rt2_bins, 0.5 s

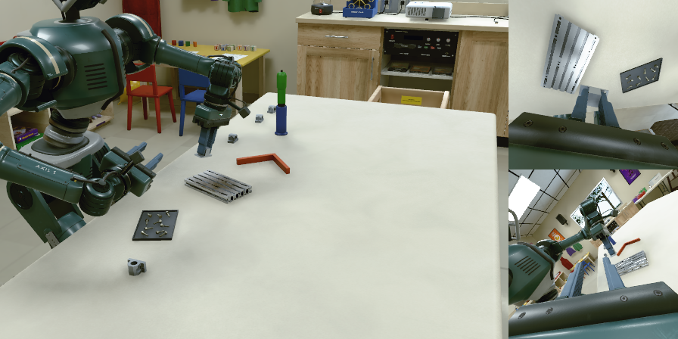R 382 -225 213, -1 100 9, 86 5 -50, 36. L 402 12 140, -21 -19 -96, -15 -96 22, 19. Base. Camera 1052 -1245 682, -34 85 -39, 93 37 -1

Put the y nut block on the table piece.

0 128 127 128 128 128 128 173 136 161 81 164 92 87 255 128 128 128
